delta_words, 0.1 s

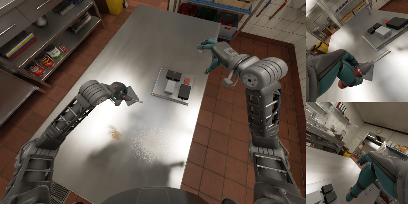R 234 362 356, -18 87 47, -31 -50 81, 96, tips 15 -12 123, 23 106 124, 7 106 125, -10 40 66. L -176 538 250, -5 100 -8, -31 -9 -95, 29, tips 15 -26 124, 23 -69 125, 7 -70 124, -10 -43 56. Base. Head -1 68. Camera 1466, 0 93 38, 100 0 0

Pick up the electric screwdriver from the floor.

R right 0t500500500i500500500m500500500r500500500 L right 4 up 2 near 2 tipaway 2 cw 1 tipleft 1 close 15t501484496i500507498m499509497r500500500 E500500
